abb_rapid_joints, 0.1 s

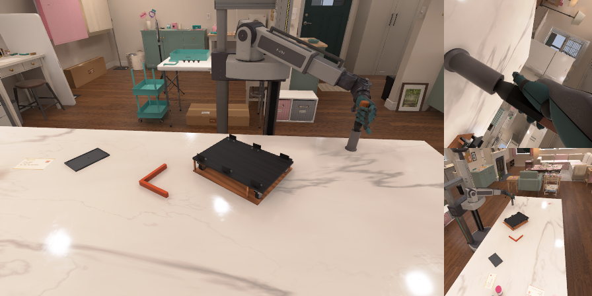R joints -61 71 127 -78 -70 21, 530 428 146, 59 -75 -29, 77 63 -8, 0, tips 65 96 79, 21 41 86, 5 33 79, -11 31 73, -28 39 72. Torso joints 685. Base. Camera 1474 -27 573, -85 -8 -52, -9 100 -1
MoveAbsJ [-60.7,71.4,127.5,-78.3,-70.3,20.6], vmax, fine, tool0;
g_MoveTo 0.0;
Set_thumb [65.2,95.8,78.6];
Set_index [21.0,41.3,86.4];
Set_middle [4.8,32.9,79.0];
Set_ring [-11.1,30.9,73.0];
Set_little [-27.9,39.0,71.6];
Set_torso [685.1];
Set_base [0.0,0.0,0.0];

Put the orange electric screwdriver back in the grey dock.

MoveAbsJ [-60.4,71.5,125.0,-78.2,-70.0,20.6], vmax, fine, tool0;
Set_thumb [64.2,95.5,79.8];
Set_index [21.1,39.2,80.7];
Set_middle [5.1,32.7,71.2];
Set_ring [-10.9,31.0,68.2];
Set_little [-27.9,38.3,69.1];
